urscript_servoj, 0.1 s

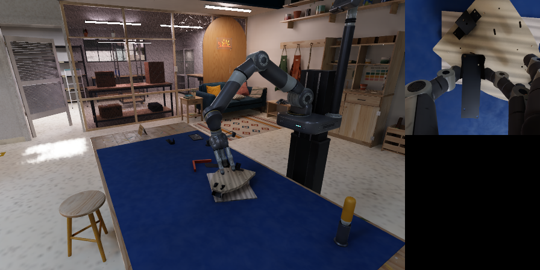R joints 11 50 11 87 -29 69 -85, 612 -33 139, -24 2 -97, 35 94 -7, 34, tips 0 -30 175, 30 95 176, 0 28 178, -30 94 176. Torso joints 819. Base. Camera 1268 894 690, -46 -82 -33, -87 50 -2
servoj([0.2005, 0.8804, 0.1988, 1.5099, -0.4977, 1.1966, -1.4814])
rq_move(198)
set_thumb([0.000, -0.030, 0.175])
set_index([0.030, 0.095, 0.176])
set_middle([0.000, 0.028, 0.178])
set_ring([-0.030, 0.094, 0.176])
set_torso([0.819])
set_base([0.000, 0.000, 0.0000])

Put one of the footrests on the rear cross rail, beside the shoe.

servoj([0.1746, 0.8688, 0.2229, 1.5388, -0.5452, 1.2182, -1.5696])
rq_move(223)
set_thumb([0.000, -0.021, 0.173])
set_middle([0.000, 0.013, 0.174])
set_ring([-0.030, 0.095, 0.176])
set_base([0.000, 0.000, -0.0005])
